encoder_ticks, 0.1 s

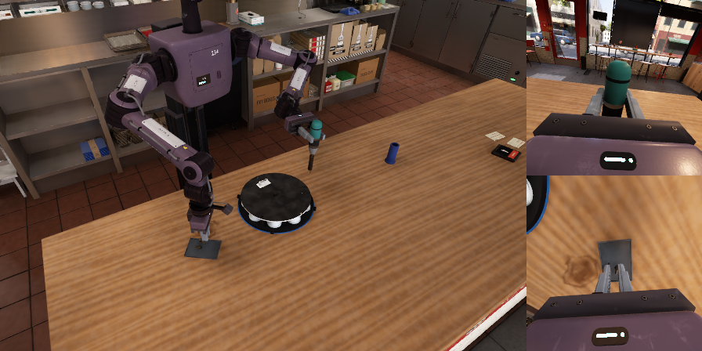R joints 94 46 -117 67 -69 13 -106, 555 -379 76, -2 1 -100, 62 -78 -2, 13. L joints 70 43 -94 108 27 -46 -111, 656 45 314, 96 -28 -7, -27 -96 5, 37. Torso joints 717. Base. Camera 1197 -748 928, -55 54 -64, 70 71 0
3112,2577,714,2815,1267,2192,841,13,2850,2537,977,3276,2359,1529,789,37,717,0,0,2048

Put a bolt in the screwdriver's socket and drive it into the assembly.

3106,2583,716,2817,1271,2189,849,13,2850,2537,977,3277,2361,1529,788,1,717,0,0,2048
